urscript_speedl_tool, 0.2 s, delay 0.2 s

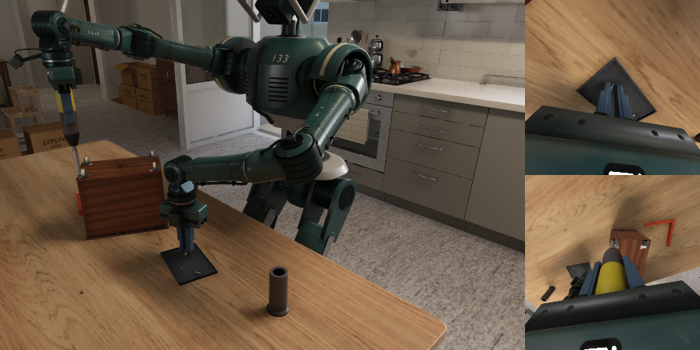R -474 230 939, 0 100 0, -54 0 84, 37. L -192 548 863, 1 100 0, 93 -1 -38, 9. Base. Camera 577, 0 38 93, 100 -1 0

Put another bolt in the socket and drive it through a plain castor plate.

speedl(in_tool([0.000, 0.000, 0.000, 0.00, 0.00, 0.00]), a=5) # right
rq_move(253) # right
speedl(in_tool([0.003, 0.001, 0.001, 0.00, 0.00, 0.00]), a=5) # left
rq_move(234) # left
set_base([0.000, 0.000, 0.00])
